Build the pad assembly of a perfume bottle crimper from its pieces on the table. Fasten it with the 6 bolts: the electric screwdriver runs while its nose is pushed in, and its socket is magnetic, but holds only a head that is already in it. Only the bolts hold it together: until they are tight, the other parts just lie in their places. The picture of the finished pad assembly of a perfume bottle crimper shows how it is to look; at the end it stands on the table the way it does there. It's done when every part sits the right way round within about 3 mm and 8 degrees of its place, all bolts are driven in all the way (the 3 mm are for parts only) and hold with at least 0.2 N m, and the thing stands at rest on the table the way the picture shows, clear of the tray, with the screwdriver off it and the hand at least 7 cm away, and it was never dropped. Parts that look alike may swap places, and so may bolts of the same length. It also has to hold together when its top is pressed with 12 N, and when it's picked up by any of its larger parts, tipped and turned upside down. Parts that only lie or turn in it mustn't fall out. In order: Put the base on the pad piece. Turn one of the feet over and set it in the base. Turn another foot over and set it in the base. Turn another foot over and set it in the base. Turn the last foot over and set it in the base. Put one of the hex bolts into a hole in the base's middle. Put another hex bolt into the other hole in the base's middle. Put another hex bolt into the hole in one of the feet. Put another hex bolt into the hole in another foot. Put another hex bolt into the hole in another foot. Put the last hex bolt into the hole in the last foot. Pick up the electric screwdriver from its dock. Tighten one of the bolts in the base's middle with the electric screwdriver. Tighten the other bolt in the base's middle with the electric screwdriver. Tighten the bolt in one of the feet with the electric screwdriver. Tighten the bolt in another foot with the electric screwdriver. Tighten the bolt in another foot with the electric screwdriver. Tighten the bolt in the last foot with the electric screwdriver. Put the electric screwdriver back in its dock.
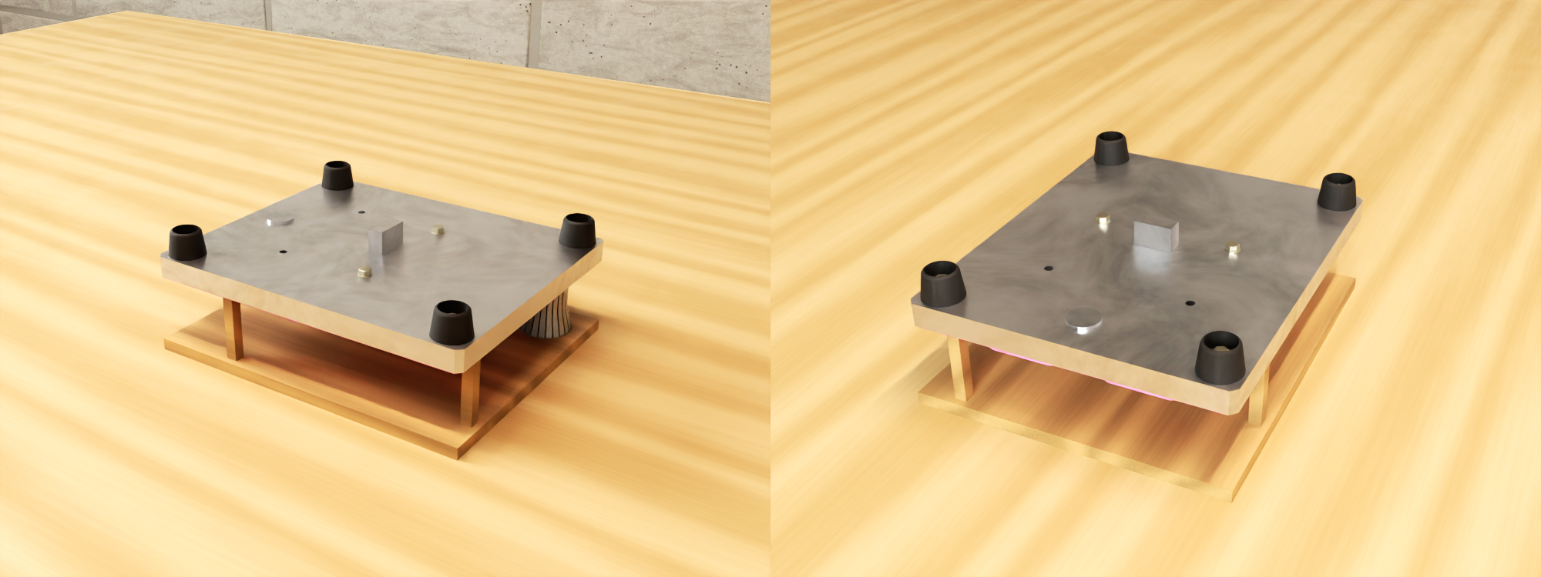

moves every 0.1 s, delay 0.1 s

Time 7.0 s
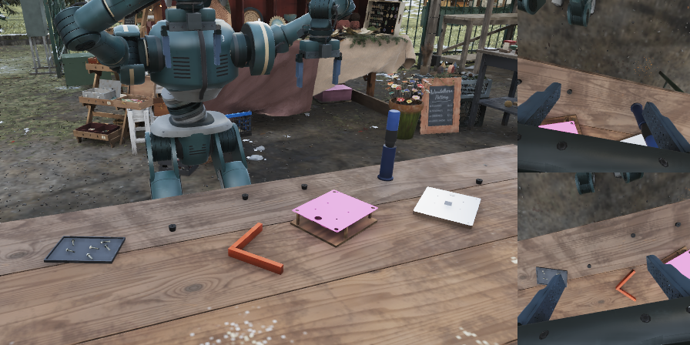C524 R457550515501600500594499535110e390529513 L542574571501600500594499535110e567520641

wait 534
L500499499499501500500
L500498496498502500500
L500497493496504501500
L500496491494506501500
L500495488492508501500
L500493486490510501500e500503504
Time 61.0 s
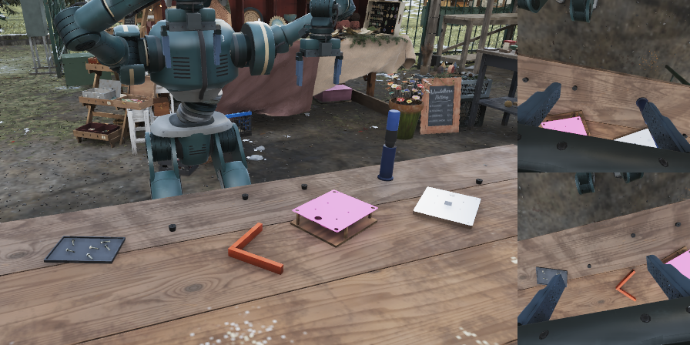C524 R457550515501600500594499535110e390529513 L542573568500600493596502528110e568522642

L500490483488511500500
L500487481487513500500
L500484478485515499500
L500482477483516498500e501506505
L501477475481517496500
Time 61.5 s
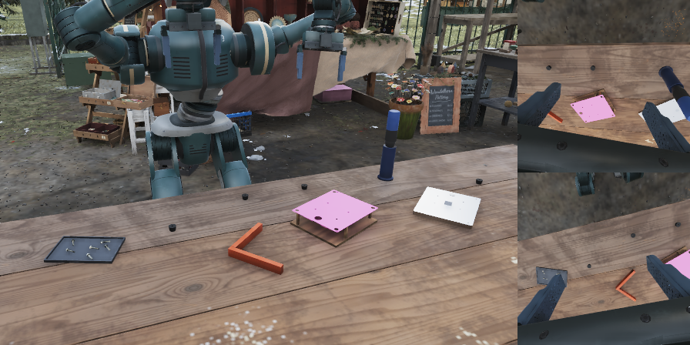C524 R457550515501600500594499535110e390529513 L542567558496596472600506505110e568525644

L502473474479518495500
L503469473476518493500e503513507
L507463472473518490500
L513457470469515487500e503515508
L522462470469508486500e502516509
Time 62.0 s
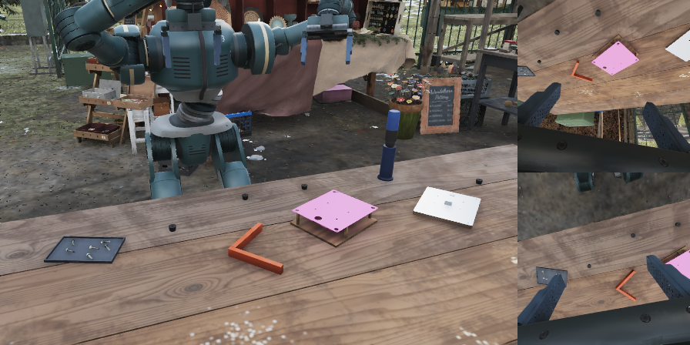C524 R457550515501600500594499535110e390529513 L543551544491577437595489472110e570530647

L528477474474499490500e502515508
L529493480481493496500e502513507
L526502484485492500500e501511506
L522506486486493501500e501511505
L519506488486495501500e501511504
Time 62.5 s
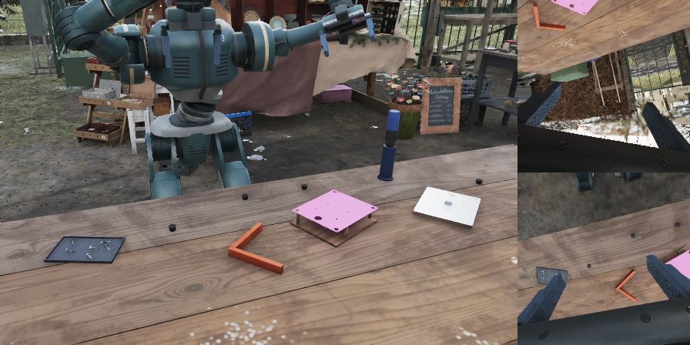C524 R457550515501600500594499535110e390529513 L557541530501544410592464483110e570537651

L514507489487497501500e501510504
L508509491487500501500e501511503
L501510492487502501500
L494510494488505501500
L487511495488509499500
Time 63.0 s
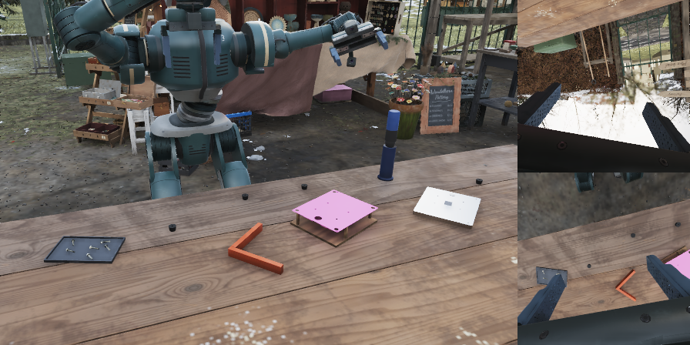C524 R457550515501600500594499535110e390528513 L563545525503520402593464495110e571543652

L480503497486513493500
L470493499482517486500
L463485503480519479500
L457484507480520474500e503513494
L453489511480521471500
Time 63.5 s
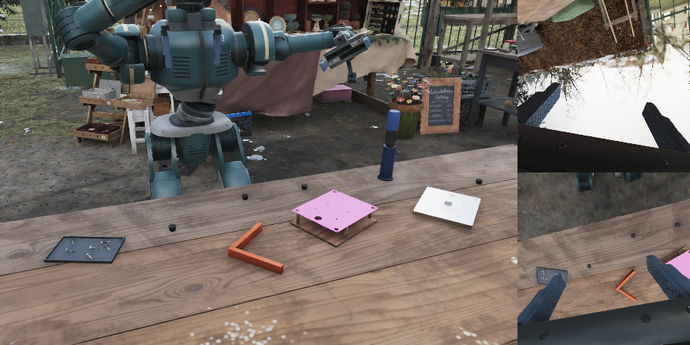C524 R457550515501600500594499535110e389528513 L550544524477493403581444485110e572550652

L451496515481523469500
L452505518482523469500
L453515520484523469500e504508489
L456524522486523468500
L461532524488523467500e503504487
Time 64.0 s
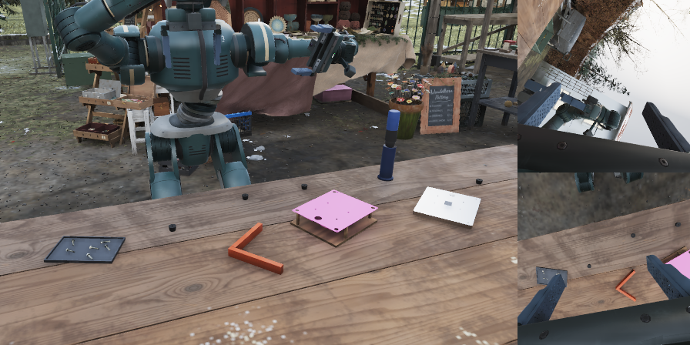C524 R457550515501600500594499535110e390528513 L524544532433488426530406488110e574556647

Re501503501 L469539524491523467500e503503487
L478542523493522468500
L483548526493525463500e504499484
L492549523495523463500
L502548519497519467500e503497486
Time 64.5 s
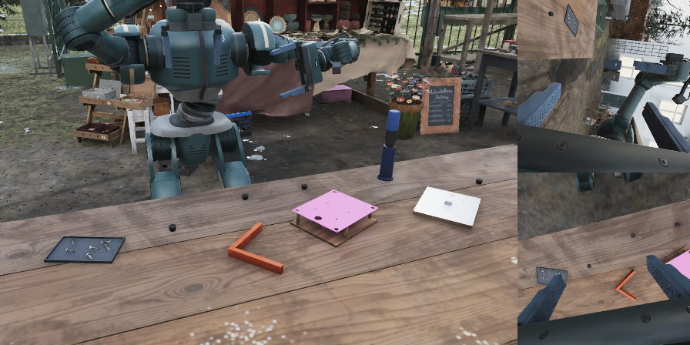C524 R457550515501600500594499535110e390528513 L509564544413526459469405505110e576558640

L511544516499517469500
L518540514500516470500e502495487
Re501503501 L523536511501514471500
L526531509501512473500e501493489
Re501502501 L530526508502510474500
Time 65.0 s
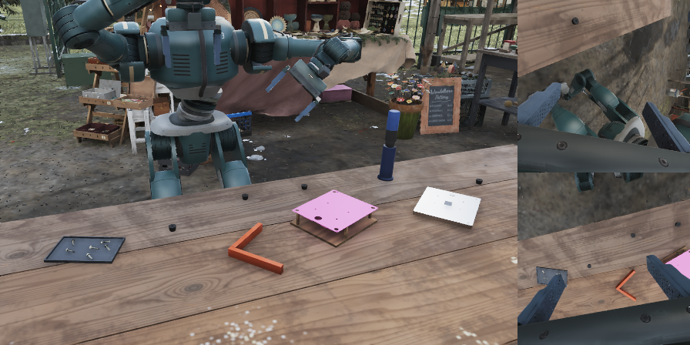C524 R457550515501600500594499535110e389528512 L515588553433572484426437525110e577557633

L531519506502509475500e501489491
Re501503501 L531516505503508477500
L530510503502506479500e500489493
Re501503501 L528509503503505482500
L526504502502504483500e500490495
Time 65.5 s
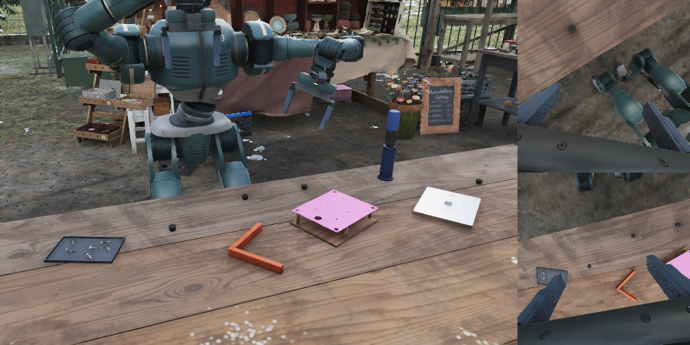C524 R457551514501600500594499535110e389528512 L532599556469595495411473536110e577554629

Re501503501 L524504503502503485500
L520499501501503487500e500491497
Re501503501 L516501502502502490500
L512498500501501493500e499493497
L508500501501500495500
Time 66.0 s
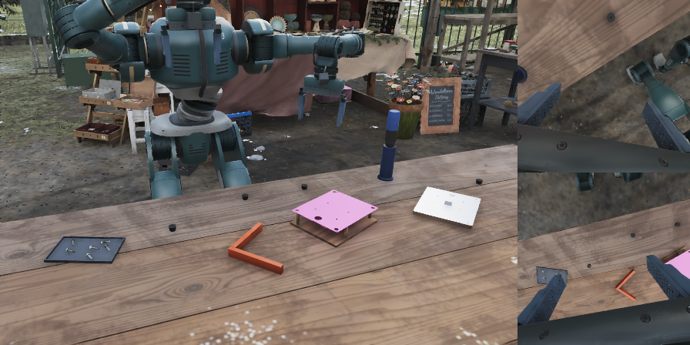C524 R457551515501600500594499535110e389529513 L544600557496600500409496542110e577551626

L504498500500500497500
L501501501
hold
hold
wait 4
R500498500 L500498500
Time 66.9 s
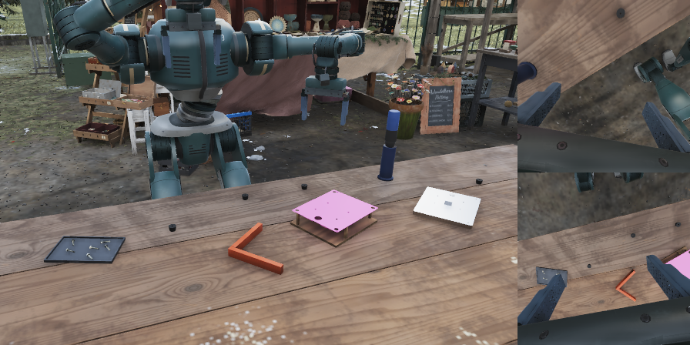C524 R457550515501600500594499535110e389528513 L546599557499600500409500542110e577550626

R500493500 L500493500e500492499
R500486500 L500486500e500484499
R500480500 L500480500e500478499
R500476500 L500475500e500474499
R500471500e502474501 L500471500e500470499
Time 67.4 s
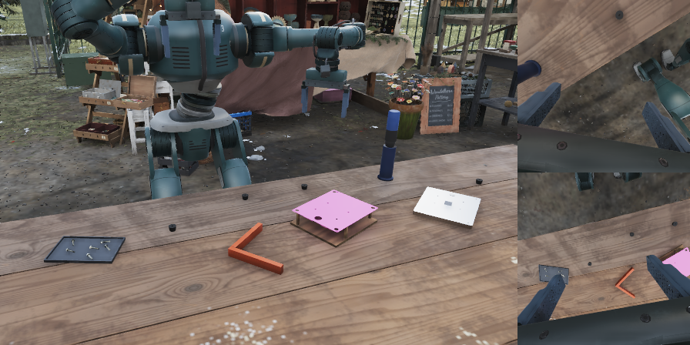C524 R457542514501600500594499535110e389519513 L546590557499600500409500542110e577541626

R500467500e501470501 L500468500e500468499
R500466500e500467500 L500467500e500467499
R500468500e500467499 L500468500e500467499
R500471500e500469497 L500470500e501469499
R500474500e499472496 L500474500e501473499
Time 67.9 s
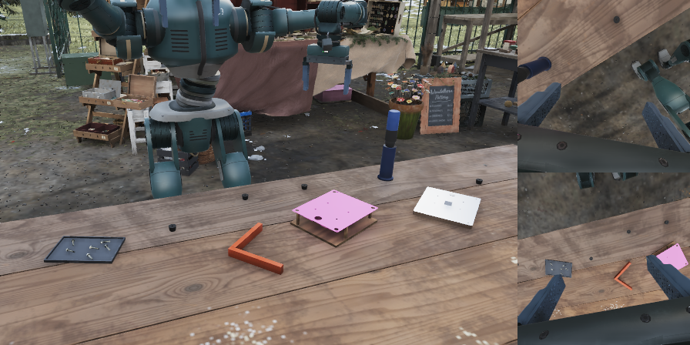C524 R457526514501600500594499535110e390506514 L546575557500600500409500542110e576527626

R500479500e499477495 L500480500e501479498
R500485500e499483494 L500485500e502485498
R500493500 L500492500
L500498500
hold
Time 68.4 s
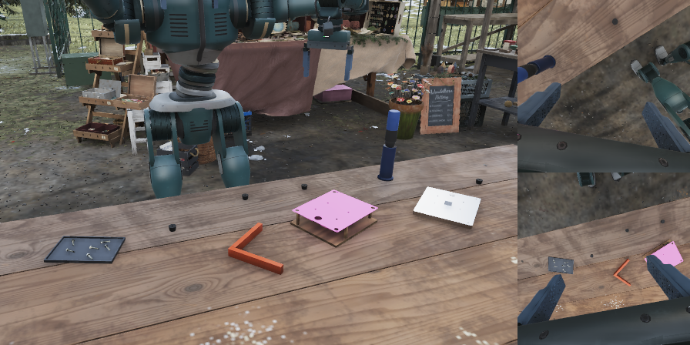C524 R457518515501600500594499535110e390496513 L546566557499600500409499542110e577517626

hold
hold
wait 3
B505504500
B514510500
B525516500
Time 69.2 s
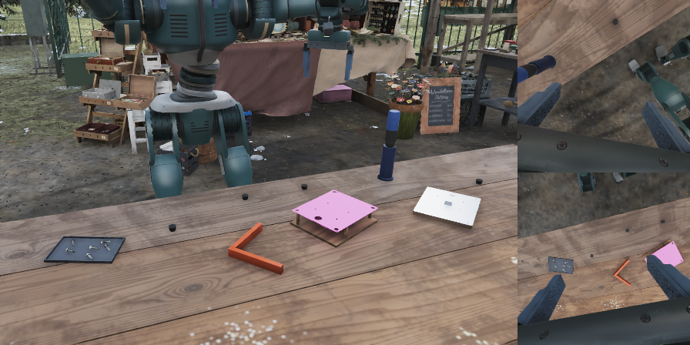C524 R457517514501600500594499535110e390496513 L546566557500600500409500542110e577517626

L503502499501500500500 B534522500
L501501499 B541528499
B546531499
B550533500
B550534500
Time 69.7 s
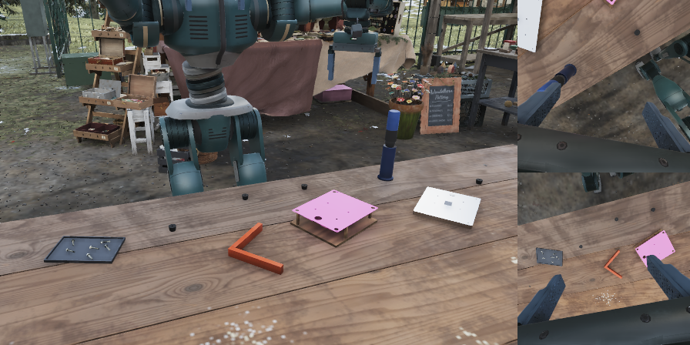C524 R476517501501600500594499535110e409496500 L565566543500600500409500542110e596517612

B548533499
B544530499
B539526500
B532521500
B524516500
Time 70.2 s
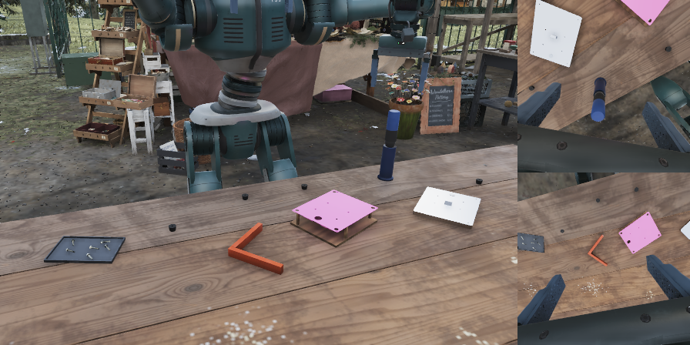C524 R501518483501600500594499535110e433496482 L590567525500600501409499542110e621517594

B513509500
hold
hold
hold
hold
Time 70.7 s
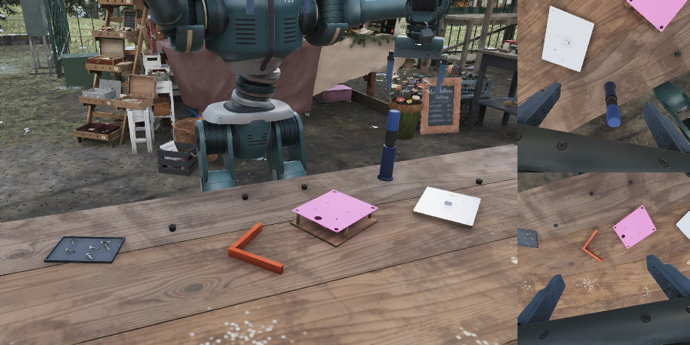C524 R507517478501600500594499535110e440496477 L596566520500600501409499542110e627517589

hold
hold
hold
hold
hold
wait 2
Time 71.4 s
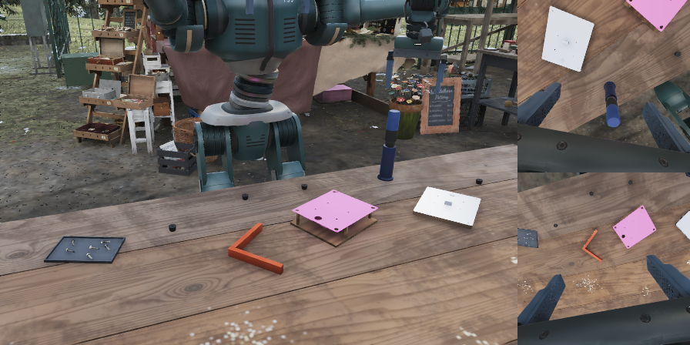C524 R507517478501600500594499535110e440496477 L596566520500600501409500542110e627517589

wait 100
R499503501500502500500 L501502499500502500497
R499509503500506500500e492496502 L503506498500506500500
R497516505500510500493e487492504 L506512496500510500491
R496521507500514500500e485493504 L508516495500514500500
R496525508500517500494e485494504 L509519493500517500493
R496527508500518500500e485493505 L511521491500518500500
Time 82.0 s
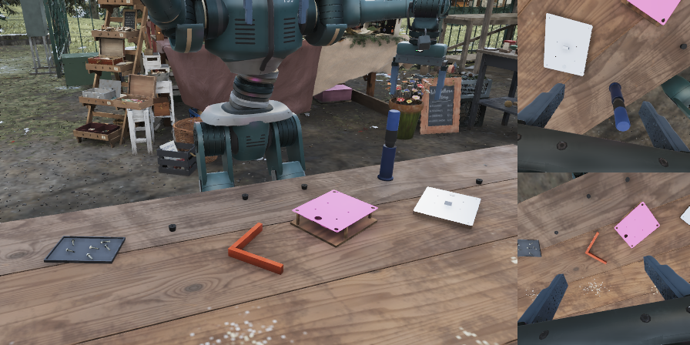C524 R506524480501600500598499521103e435494478 L599571519500600501416499554100e627518589

R495528508500518500495 L511521491500518500493
R494527510500518500500 L511520491500519500500
R494527510501518500496 L511520492500519500493
R495528510500519500500e492504499 L511520492499518500500
R495528510500518500495 L511519492499518500493
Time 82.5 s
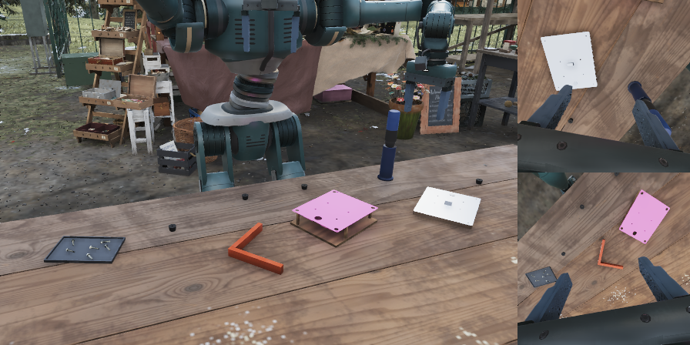C524 R503539485501600500599499487089e429494479 L604582514500600501440499580079e627521586

R495528510500518500500 L512519493500519500500
R494528510500518500496 L511519493500518500493
R494527510500518500500 L511520492500518500500
R495527510500519499495 L511521492500518499493
R495528509500519499500 L511520492500518499500
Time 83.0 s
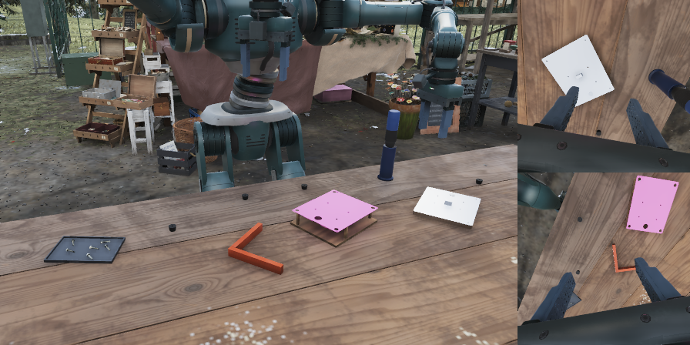C524 R500554491500600499589499454080e426498478 L610593510500600501471499596065e627523582

R495528509500518500495e499505499 L510520493499519500493
R495528509500518500500 L510521493499519500500e499504491
R496527509500518500496 L511520492500518500493
R495527508501518500500 L510519491500518500500
R495528508501518500495 L510521492500519500493
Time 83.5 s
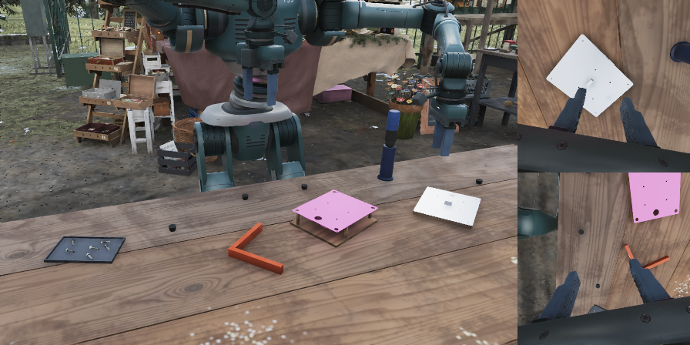C524 R498569496500600498568499426066e426501477 L616604506501600501505499600044e627526577

R495528508500518500500 L511521493500518500500
R495528509500519500495 L511521493500518500494
R495528509500519500500 L510521493500518500500
R494529509500518500496 L509523493500516500496
R494529509500518500500e505512496 L508526494499513500500
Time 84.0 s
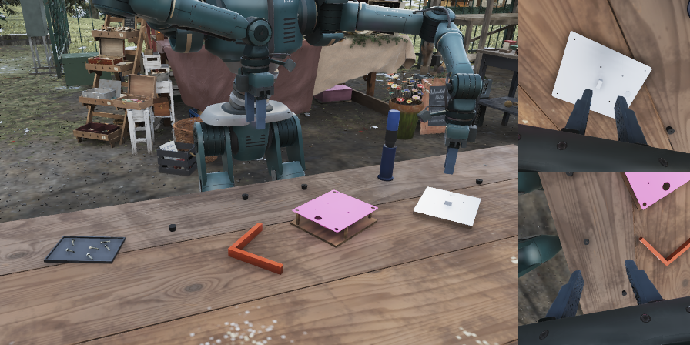C524 R495585500500600499538499407056e428508475 L622616502501600501539499592031e625531571

R495529510500518500495 L506529496499509499500
R496528510500518500500 L503530498500505499500
R495529509500519500495 L501527499
R495528509499519500500 L500519499
R495527509499518500496 L500511500499500500503
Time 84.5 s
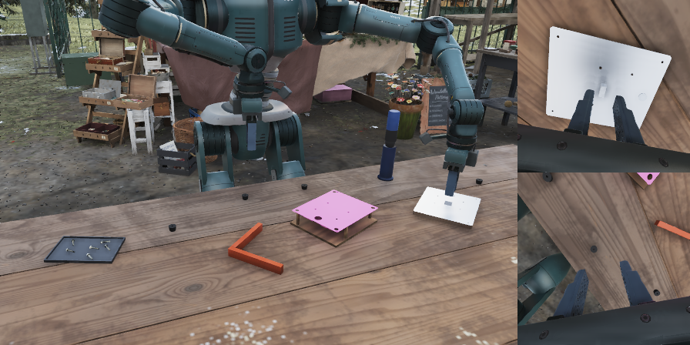C524 R492601505499600499504499400042e431518473 L624631500502600501553498585027e622537564

R495527509500518500500
R494529509500518500496 L500500500500500500496
R494531509500517499500e502524501
R495532507500515499500
R497531505500511500500 L501500500
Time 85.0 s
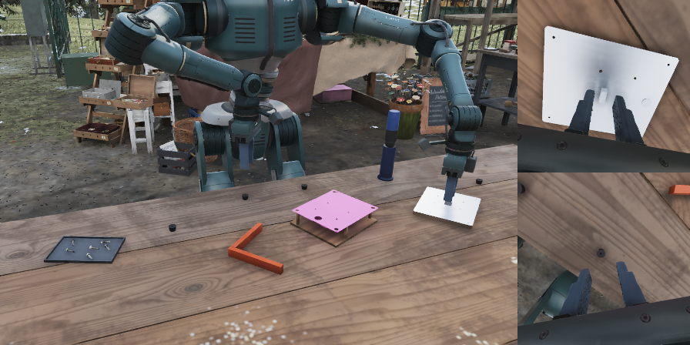C524 R489619511499600499468499405034e432533473 L624634500501600501553499585026e622539564

R498530503500507500500
R499530502500504500500
R499525501500502500503
R499519501
R500512500500500500495
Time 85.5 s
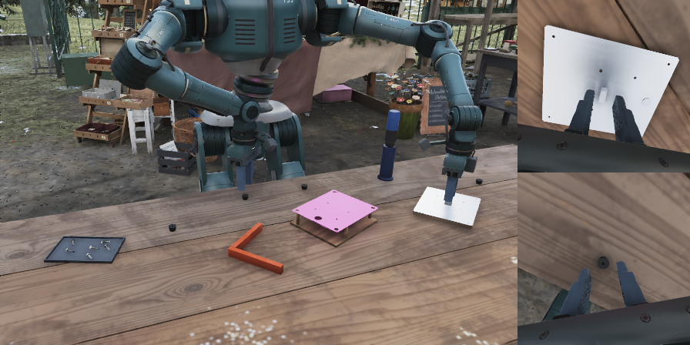C524 R488633512499600500458499409037e433543474 L624634500501600501553499585026e622539564

R500505500
hold
hold
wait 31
L500501500
L500505499
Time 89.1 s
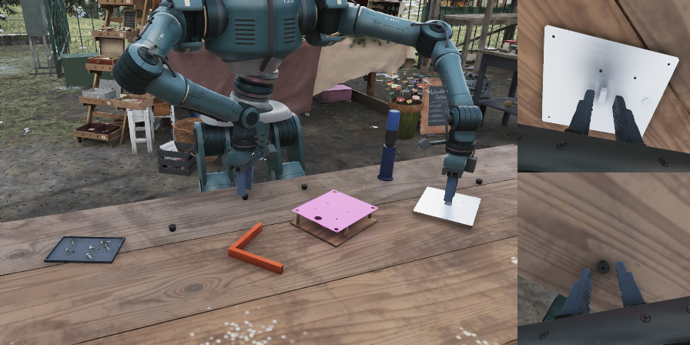C524 R488636512499600500458499409032e434545475 L624634500501600501553499585026e622539564

L500509499
L500509499
L500507500
L500504500
hold
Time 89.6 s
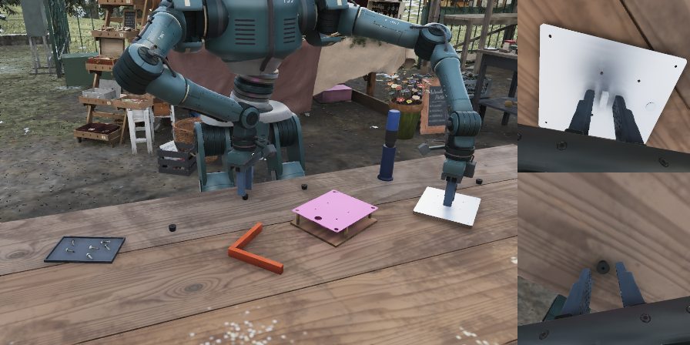C524 R488636512499600500458499409032e434545475 L624638500501600501553499585026e621541563

hold
L500500500500500501474
hold
hold
hold
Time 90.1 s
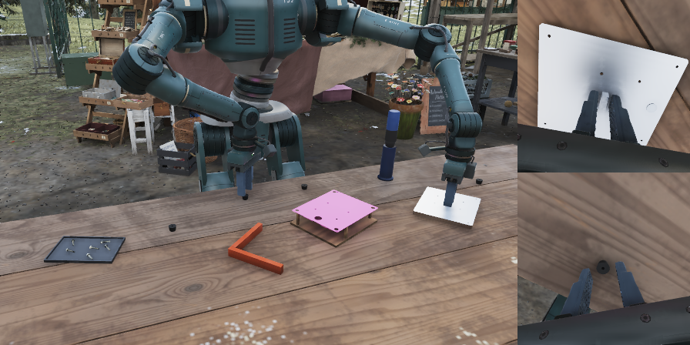C524 R488636512499600500458499409032e434545475 L624638500501600501553499585008e621541562

hold
hold
L500497500
L500487501
L500475501e505484507
L499462499499499500500
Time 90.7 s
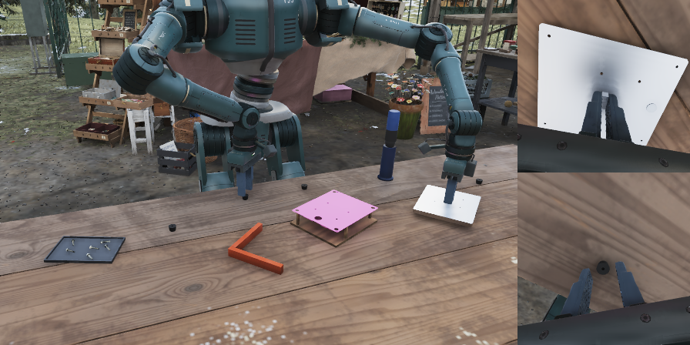C524 R488636512499600500458499409032e434545475 L624635500501600501553499585007e621541563

L496462498499496500500
L491474497500490500500
L486486495500484500500
L482494494500482500500
L482496495499482500500
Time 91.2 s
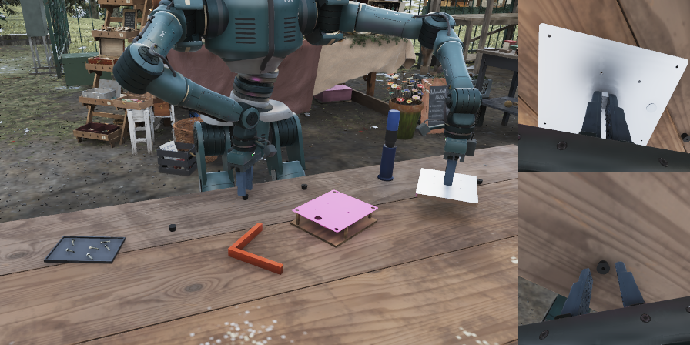C524 R488636512499600500458499409032e434545475 L619622498501600501533499594007e623533565

L481497496499482501500
L481497495500482501500
L481498495500482501500
L482498495499482500500
L482498496499482500500
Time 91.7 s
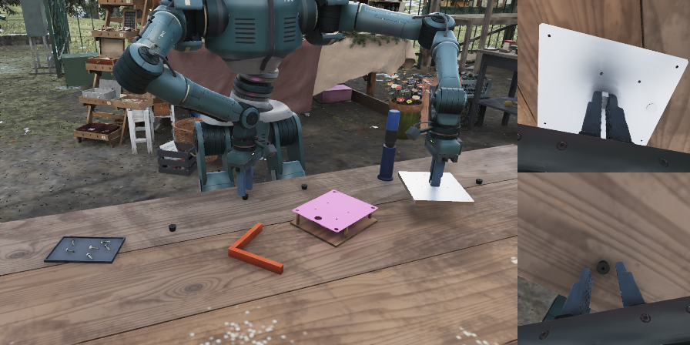C524 R488636512499600500458499409032e434545475 L610622496500600501503499600007e622534563

L482497495500482500500e497498490
L482497495500482500500
L482497495499482500500
L482498496499482501500
L482499496500482501500
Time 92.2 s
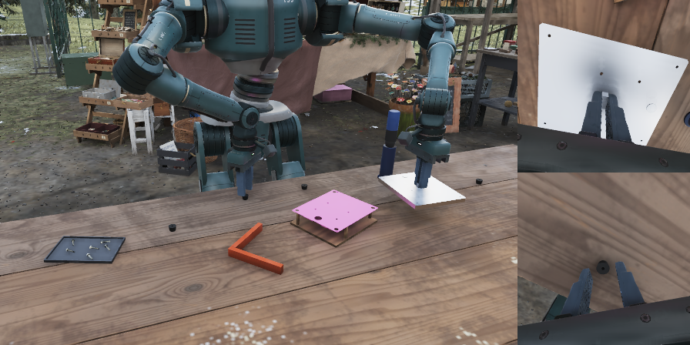C524 R488636512499600500458499409032e434545475 L599622493500600500465500594007e621534558

L482499496500481500500
L481498495500482500500
L481497496500482500500
L481497496499482500500
L482498496499481500500
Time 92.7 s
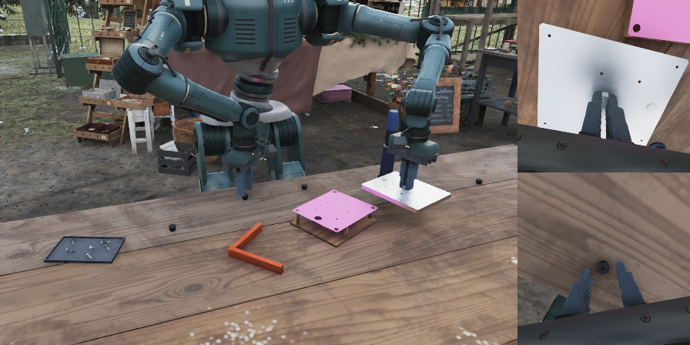C524 R488636512499600500458499409032e434545475 L590622491500600501437499578007e619535554

L483498495500482500500
L483498495500482500500
L483497496499482500500e494499489
L482497497499482500500
L482497496500482500500
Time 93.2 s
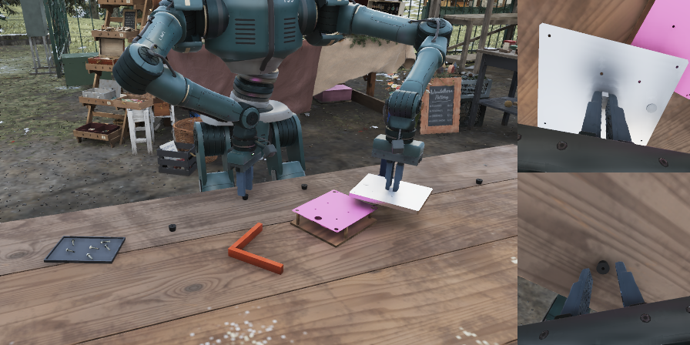C524 R488636512499600500458499409032e434545475 L581622489499600500414499552007e616536550

L482497496500481500500
L483497495500481500500
L482497495500482500500
L482498494500482499500
L482498495499482499500
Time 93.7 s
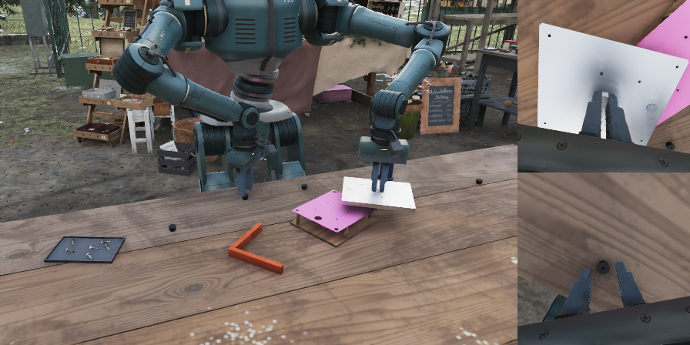C524 R488636512499600500458499409032e434545475 L571622486499600500402499518007e612538544

L482498496499482500500
L482498496500482500500
L482498494500482500500
L482498494500482500500
L482498495500481500500
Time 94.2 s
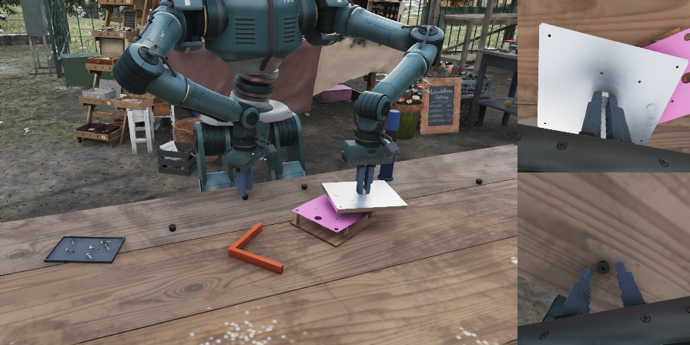C524 R488636512499600500458499409032e434545475 L562622483499600500401499484007e607540539

L482497495500482500500e490501489
L483497496500482499500
L482497496499482499500
L482498496499482500500
L483498497500483500500
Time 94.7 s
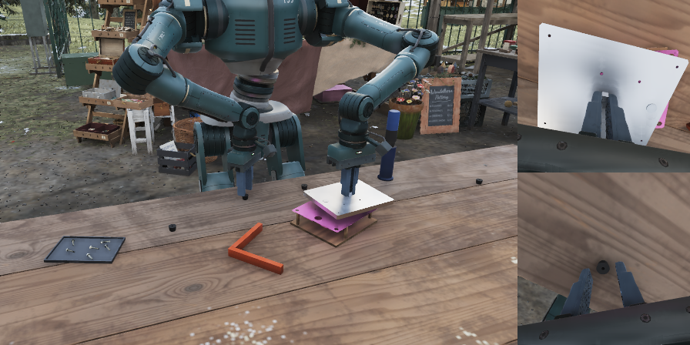C524 R488636512499600500458499409032e434545475 L552622481500600499413499451007e602542534

L486498497500485500500
L489501498500489500500
L492505498500492500500
L496508499
L499508500500499499500
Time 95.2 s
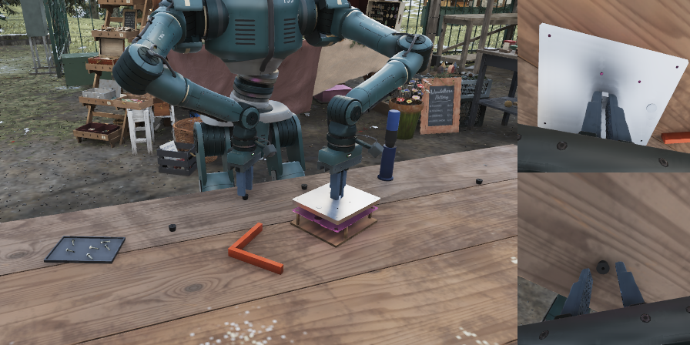C524 R488636512499600500458499409032e434545475 L546624480499600499427499432007e597544530

L501504500
hold
hold
L500498501500499500500
hold
hold
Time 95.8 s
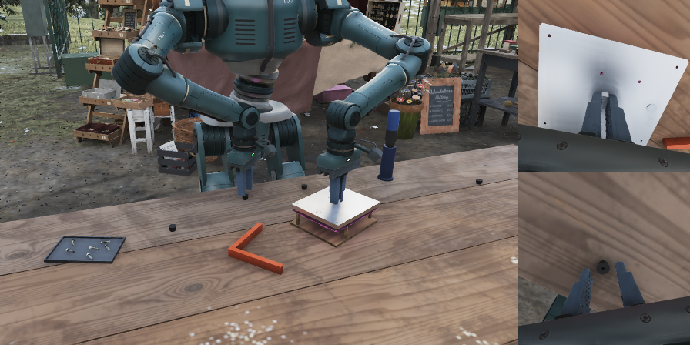C524 R488636512499600500458499409032e434545475 L546626480500600499427499432007e596546530

hold
hold
L500497500
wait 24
L500498500
L499500500501500499500
L499501500
L500501501
hold
